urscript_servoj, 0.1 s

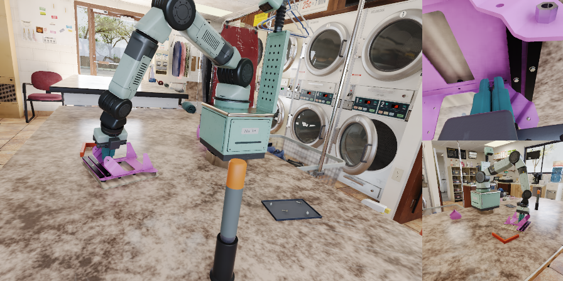R joints -26 60 -17 102 -26 21 -66, 490 -8 41, 12 -38 -92, 95 31 -1, 6. Camera 500 835 371, -42 -86 -28, -91 41 10
servoj([-0.4491, 1.0499, -0.2916, 1.7771, -0.4547, 0.3660, -1.1555])
rq_move(239)

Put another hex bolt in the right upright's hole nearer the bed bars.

servoj([-0.4496, 1.0551, -0.2920, 1.7749, -0.4548, 0.3636, -1.1537])
rq_move(255)
